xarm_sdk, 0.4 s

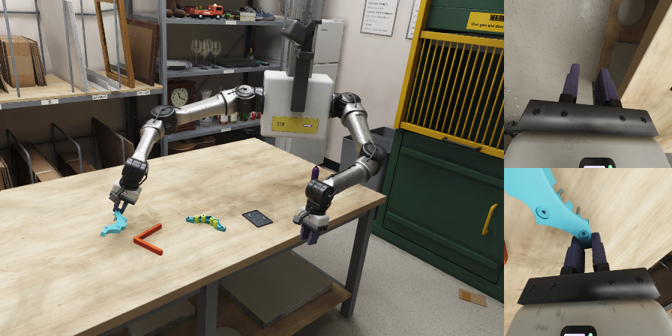R 517 -670 82, 0 -36 -93, -1 -93 36, 15. L 644 19 81, 9 -11 -99, -80 -59 -1, 27. Base. Camera 1827 -230 834, -92 3 -39, 0 100 7
right.set_servo_cartesian([517.0, -670.3, 82.2, 158.6, -0.2, -0.7])
right.set_gripper_position(134)
left.set_servo_cartesian([644.2, 18.9, 81.2, -179.5, -7.9, -53.7])
left.set_gripper_position(246)
base.move(0.0, 0.0, 0.0)

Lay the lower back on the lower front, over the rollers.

right.set_servo_cartesian([478.3, -588.0, 94.7, 162.5, 0.1, 22.2])
right.set_gripper_position(2)
left.set_servo_cartesian([643.8, 19.0, 81.2, -179.5, -7.9, -53.7])
